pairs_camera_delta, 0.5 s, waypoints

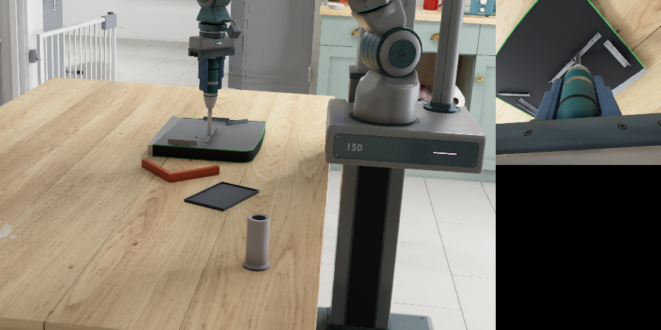R -92 -198 2037, -5 95 30, -73 17 -66, 36. Base. Camera 581, 4 -96 -29

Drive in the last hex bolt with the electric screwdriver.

position x=-11 y=-3 z=-41 rotation rx=+0.1 ry=+0.3 rz=-0.2 grip=-10 | base forward=+0 left=+0 turn_left=+0.0
